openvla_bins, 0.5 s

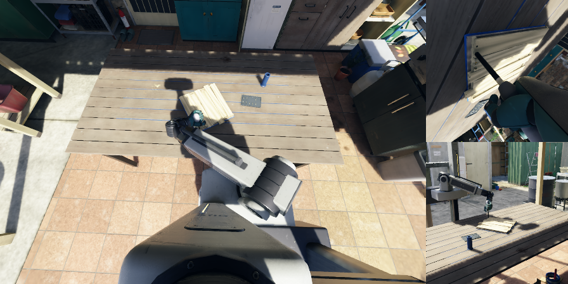R -33 -134 861, 97 -4 22, -20 -63 75, 0, tips 37 65 101, 19 31 74, 5 29 74, -9 26 68, -21 28 64. Base. Camera 884, 0 -36 -93

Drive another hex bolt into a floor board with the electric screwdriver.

128 129 130 128 128 128 0 128 128 128 128 128 128 128 128 128 128 128 128 128 128 128 128 128 128
